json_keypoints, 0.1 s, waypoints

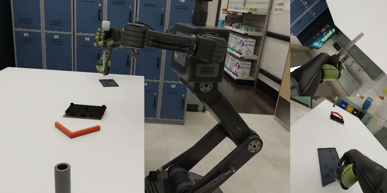R 398 -522 41, -14 10 -98, 55 84 1, 1, tips 18 35 106, 18 59 108, 7 44 75, -10 40 66, -21 39 60. L 502 -99 321, 90 43 -5, -41 89 18, 0, tips 35 -66 101, 20 -37 69, 5 -35 69, -9 -31 67, -21 -29 65. Base. Camera 553 1269 507, -22 -92 -31, -98 21 7
{"right": {"points": [414.7, -533.8, 158.9, 392.0, -530.6, 40.6, 403.3, -513.1, 40.7], "thumb": [17.6, 35.5, 106.3], "index": [18.2, 58.7, 107.9], "middle": [6.5, 44.0, 74.6], "ring": [-9.6, 40.2, 66.2], "little": [-21.0, 38.9, 59.9]}, "left": {"points": [394.0, -150.2, 327.2, 498.2, -90.0, 322.8, 506.4, -107.9, 319.2], "thumb": [35.3, -65.6, 101.4], "index": [19.8, -36.7, 69.0], "middle": [5.3, -35.4, 69.3], "ring": [-8.9, -30.6, 66.5], "little": [-21.0, -29.1, 65.5]}, "base": [0.0, 0.0, 0.000]}

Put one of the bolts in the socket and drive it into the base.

{"right": {"points": [414.8, -533.2, 160.0, 392.3, -529.8, 41.7, 403.2, -513.1, 41.8], "thumb": [17.5, 35.4, 106.3], "index": [18.3, 58.1, 107.9], "middle": [6.5, 44.0, 74.7], "ring": [-9.6, 40.2, 66.3], "little": [-21.0, 38.8, 60.2]}, "left": {"points": [385.9, -178.6, 328.6, 492.8, -123.4, 323.6, 500.2, -141.7, 320.1], "thumb": [33.2, -72.4, 97.1], "index": [21.1, -45.8, 54.2], "middle": [5.5, -42.5, 55.4], "ring": [-10.1, -41.3, 46.8], "little": [-22.7, -40.6, 44.3]}, "base": [0.2, -0.7, 0.001]}
